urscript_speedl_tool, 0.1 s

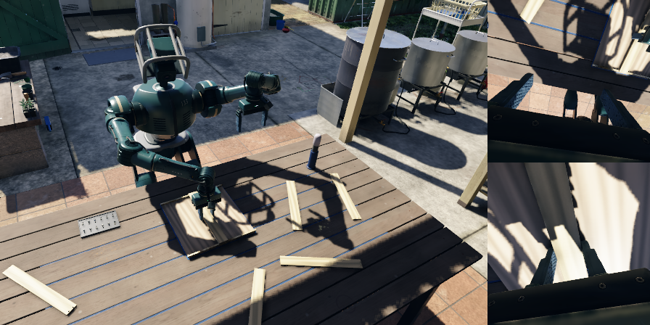R -89 1081 1032, 0 100 0, -87 0 -49, 40. L 80 786 1272, 0 100 0, -87 0 -49, 110. Base. Camera 1104, 4 61 79, 100 -6 0

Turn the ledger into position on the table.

speedl(in_tool([-0.004, 0.001, 0.007, 0.00, 0.00, 0.00]), a=5) # right
rq_move(130) # right
speedl(in_tool([0.000, 0.000, 0.000, 0.00, 0.00, 0.00]), a=5) # left
rq_move(0) # left
set_base([0.000, 0.000, 0.00])
